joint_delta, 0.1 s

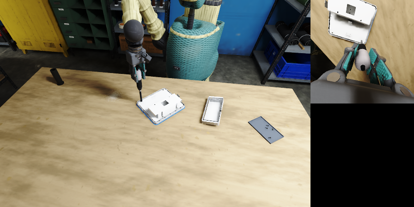R joints 154 10 41 92 -25 -74 -28, 682 15 215, 0 0 -100, 94 -34 0, 32. Torso joints 302. Base. Camera 1209 475 750, -57 -38 -73, -55 83 -1

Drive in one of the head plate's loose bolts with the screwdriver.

R501504498503498501498468
